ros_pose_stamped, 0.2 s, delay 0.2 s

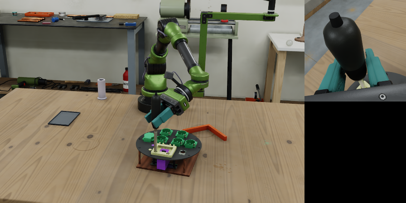R 580 75 953, 56 -66 -50, -77 -64 -1, 36. Camera 1726 242 1466, -92 -14 -36, -15 99 1
pose: {position: {x: 0.5802, y: 0.0745, z: 0.9527}, orientation: {x: 0.783, y: -0.369, z: 0.455, w: 0.208}}
gripper: {position: 0.0362}

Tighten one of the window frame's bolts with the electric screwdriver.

pose: {position: {x: 0.5802, y: 0.0754, z: 0.9513}, orientation: {x: 0.785, y: -0.368, z: 0.453, w: 0.209}}
gripper: {position: 0.0001}
